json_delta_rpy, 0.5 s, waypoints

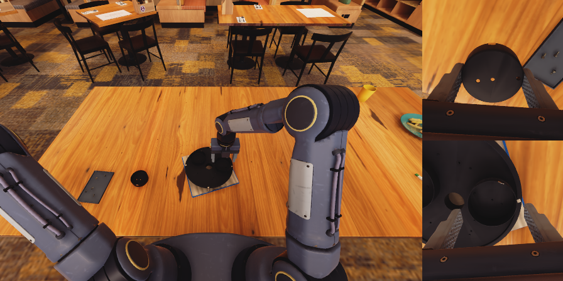R 472 -53 89, 1 1 -100, 2 -100 -1, 80. L 321 639 81, 0 -11 -99, 38 -92 11, 72. Base. Head 0 50. Camera 50 2 727, 64 0 -77, 0 -100 0

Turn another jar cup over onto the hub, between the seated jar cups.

{"right": {"position": {"x": -15.0, "y": 1.5, "z": 46.0}, "rotation": {"roll": 20.2, "pitch": -6.8, "yaw": 14.6}, "grip": 0.88}, "left": {"position": {"x": 26.8, "y": -201.6, "z": 38.4}, "rotation": {"roll": -26.6, "pitch": -0.6, "yaw": -0.6}, "grip": 0.57}, "base": {"forward": 0.0, "left": -0.2, "turn_left": 0.0}}
